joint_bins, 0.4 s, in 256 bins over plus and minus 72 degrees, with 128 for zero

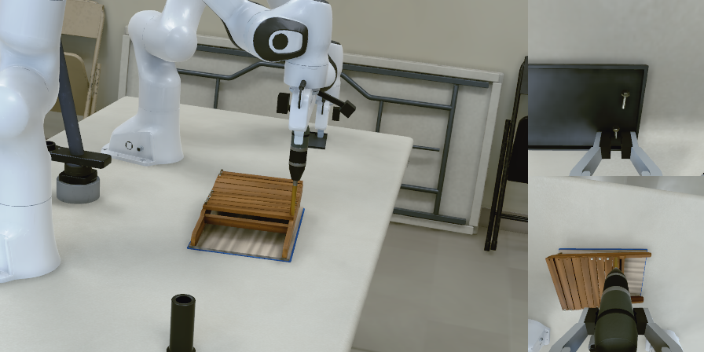R joints 14 9 21 121 -4 50 31, 525 -41 244, 0 0 -100, 11 -99 0, 37. L joints -48 34 1 124 -2 22 -37, 440 762 16, 0 0 -100, -14 99 0, 10. Camera 830 -1692 751, -21 92 -34, 97 25 8

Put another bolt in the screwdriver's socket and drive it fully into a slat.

128 128 128 128 128 128 128 4 128 128 128 128 128 128 128 1
